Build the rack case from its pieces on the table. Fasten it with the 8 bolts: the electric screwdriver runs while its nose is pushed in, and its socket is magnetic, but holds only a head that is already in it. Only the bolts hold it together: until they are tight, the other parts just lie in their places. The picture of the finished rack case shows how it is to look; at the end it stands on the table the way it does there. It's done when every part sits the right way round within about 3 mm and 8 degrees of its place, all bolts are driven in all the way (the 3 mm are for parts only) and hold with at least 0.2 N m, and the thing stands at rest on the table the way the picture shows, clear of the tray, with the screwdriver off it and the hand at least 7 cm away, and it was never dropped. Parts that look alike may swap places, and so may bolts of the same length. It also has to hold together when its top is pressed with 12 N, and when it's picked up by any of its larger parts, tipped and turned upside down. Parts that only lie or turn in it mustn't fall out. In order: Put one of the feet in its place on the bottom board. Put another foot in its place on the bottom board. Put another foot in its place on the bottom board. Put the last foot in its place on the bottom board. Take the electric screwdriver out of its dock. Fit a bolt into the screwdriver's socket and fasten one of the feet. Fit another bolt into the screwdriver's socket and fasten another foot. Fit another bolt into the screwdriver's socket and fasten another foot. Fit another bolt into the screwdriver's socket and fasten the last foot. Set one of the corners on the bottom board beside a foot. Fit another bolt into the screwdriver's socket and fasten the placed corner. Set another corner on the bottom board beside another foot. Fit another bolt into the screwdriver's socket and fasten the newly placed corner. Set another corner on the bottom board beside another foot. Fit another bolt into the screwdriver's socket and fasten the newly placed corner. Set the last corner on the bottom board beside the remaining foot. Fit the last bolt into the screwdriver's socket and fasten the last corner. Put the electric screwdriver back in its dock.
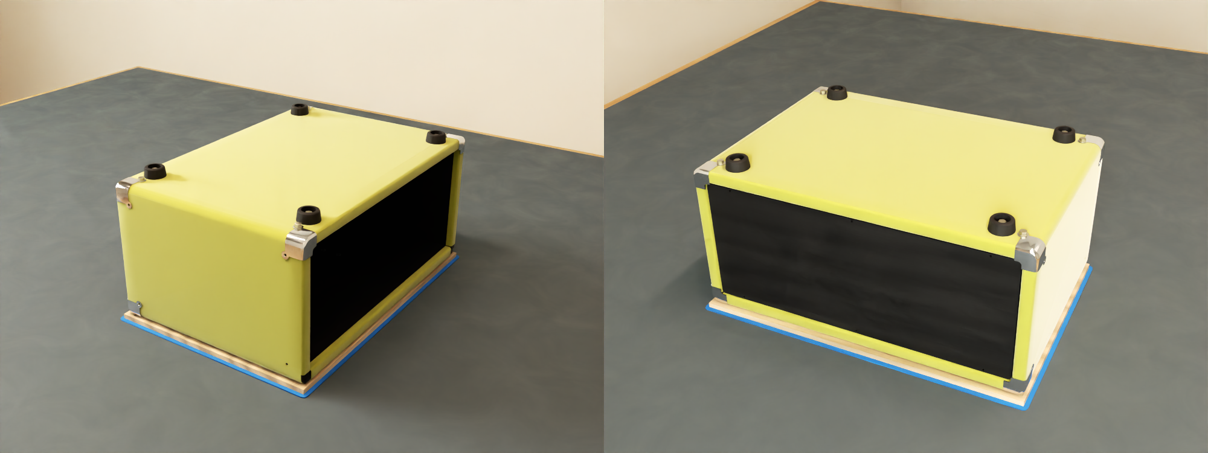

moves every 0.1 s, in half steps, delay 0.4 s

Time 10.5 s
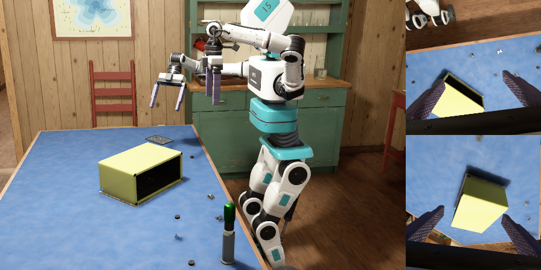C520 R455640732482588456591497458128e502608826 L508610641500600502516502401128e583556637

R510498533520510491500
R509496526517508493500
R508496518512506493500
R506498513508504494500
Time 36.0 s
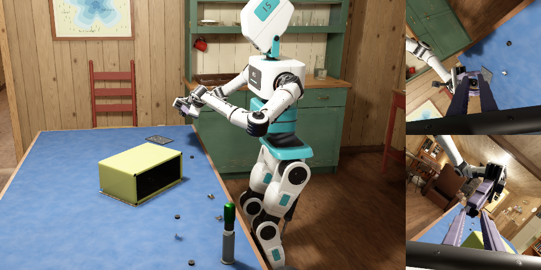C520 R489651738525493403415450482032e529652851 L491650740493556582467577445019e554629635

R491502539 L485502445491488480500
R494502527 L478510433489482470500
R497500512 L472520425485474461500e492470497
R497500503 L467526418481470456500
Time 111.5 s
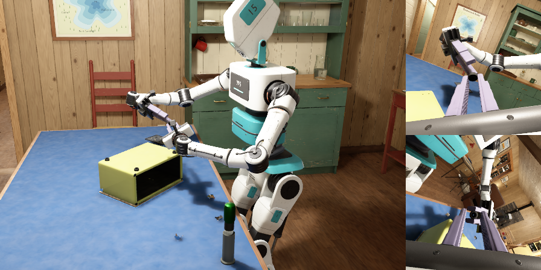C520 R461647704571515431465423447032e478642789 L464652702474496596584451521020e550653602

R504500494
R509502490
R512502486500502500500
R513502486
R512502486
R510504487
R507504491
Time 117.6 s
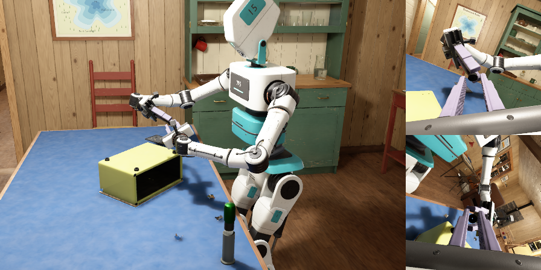C520 R465648700571515431465423447019e480644789 L464652702474496596584451521032e550653602

R472504516513504501500 L520506441488500503500e532488473
R463514516525506502500 L527506436477500508500
R455526513540510502500 L531510441464502511500
R449532509551514502500 L533512446452502514500
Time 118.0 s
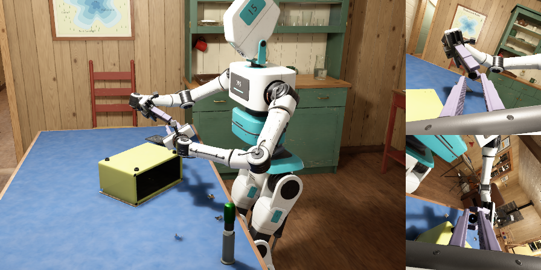C520 R464648701571515431465423447019e479643789 L465652696473497596584451522032e554653599

R448536505558520503500 L534514453444504516500
R448538505563526505500 L532514453439508515500
R448540505562530508500 L532512453439512515500
R450540504560534509500 L535512454438514514500
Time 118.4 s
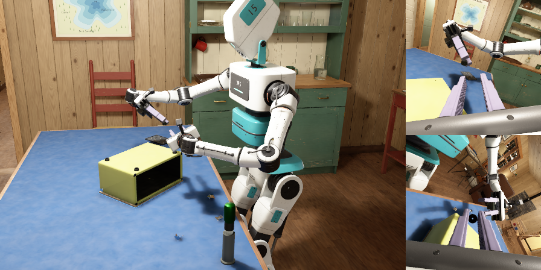C520 R455652704566532432462437433019e475635787 L471654682473516595587463531032e562643589

R454542505558536512500 L532512453439516511500
R457542508554538514500e492466491 L531510452439518509500
R464540507547536512500 L531510452440522507500
R473536507538530512500 L531508452441524504500
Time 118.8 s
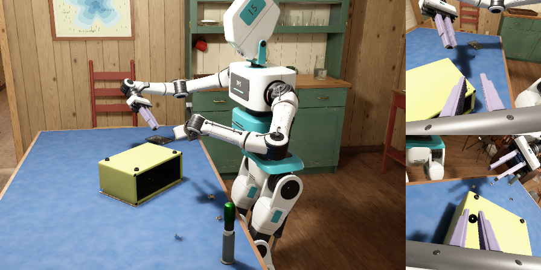C520 R444659706552564443448470420019e471626783 L479658671474554580593490537032e564628583

R485530505526522510500 L532506449439524500500
R490520502516516506500 L535504446440526498500e459452511
R494510502506508504500 L538504447441528495500
L537502445444528492500
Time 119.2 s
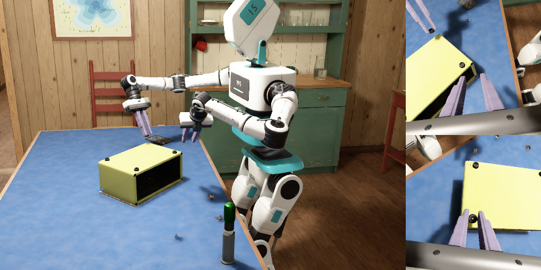C520 R436668707532587461429495430019e469620780 L486660659479583551597511522032e559619582

L534500448450526489500
L529498457458522490500e471462515
Re499500498 L523498468470514491500
L515500480482508495500e492474506
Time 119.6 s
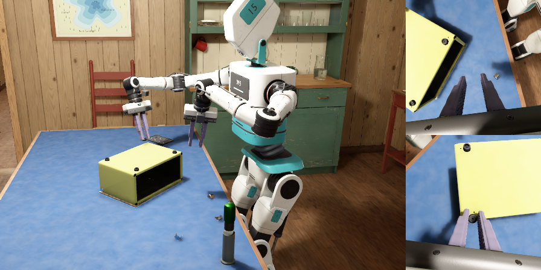C520 R434671708524592468422498437019e469620780 L494661646487598513599513497032e550610585

L509502490492504497500
L501496497497502499500
R502500499 L502500499
hold
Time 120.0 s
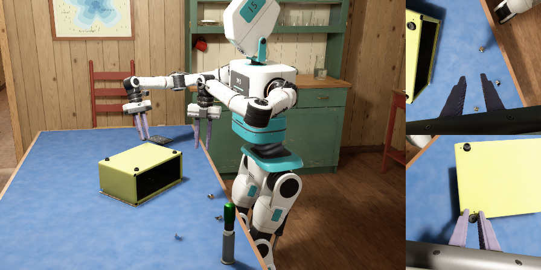C520 R434672708524592468423498437019e469620780 L500661637494599487598504481032e546604587

hold
hold
hold
hold
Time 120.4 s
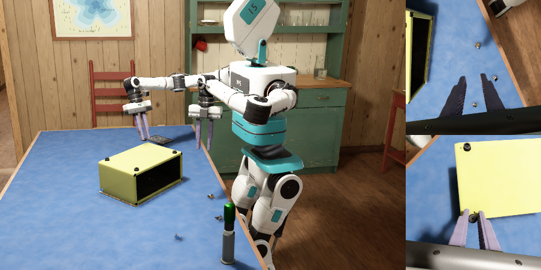C520 R434671708524591468423498437019e469620780 L500661636494599485598502479032e546603587

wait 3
R500500500500500500507
R501502497
R504504494
R506508489
R507510486
R508512488
R507512491
R504510494
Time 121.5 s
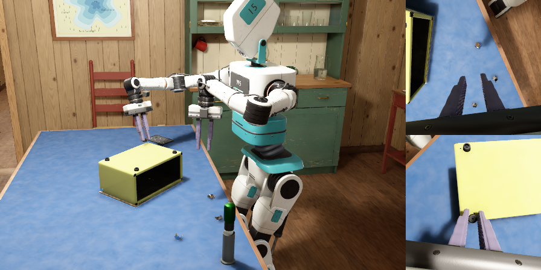C520 R435672706524591468423498437020e469620779 L500661636494599485598502479032e546603587

R501508497
R500506500
hold
hold
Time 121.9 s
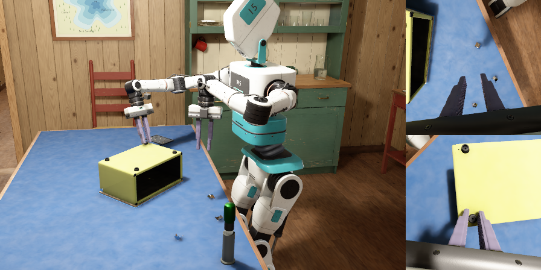C520 R436675704524591468423498437020e470622778 L500661636494599485598502479032e546603587

R500502500502500499514
R500502500502500499511
hold
hold
hold
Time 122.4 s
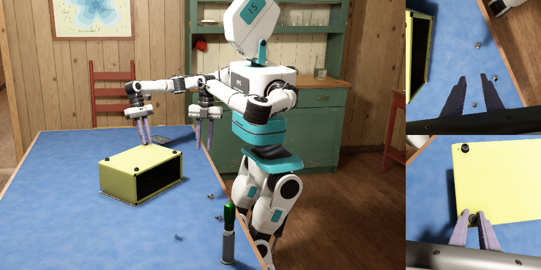C520 R436675704524591468423498437020e470622778 L500661636494599485598502479032e546603587

hold
hold
hold
hold
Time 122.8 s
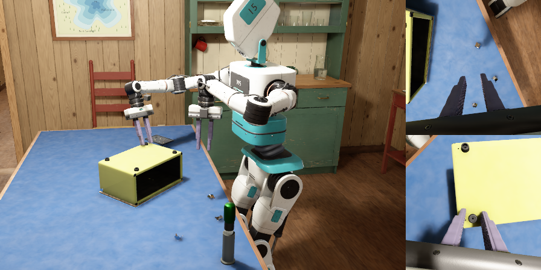C520 R436675704524592468423499437031e470622778 L500661636494599485598502479032e546603587

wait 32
L500500500500500500534
R500496500 L501500493
R500486500 L503500481497498499500e515490494
R500478500e497488503 L506498465497496499500e529480487
R499472503 L511494445496494500500
R500470500 L514490426494494501500
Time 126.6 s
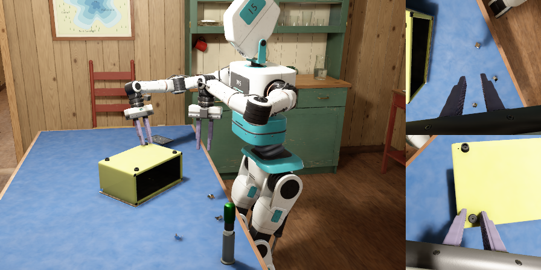C520 R436675704524592468423499437031e470622778 L500661635494599485598502479044e547603587

R502478499 L519492413493492499500
R499486498 L518488405490492498500
R500494500 L518486405488492498500e556496484
L517484408488490498500
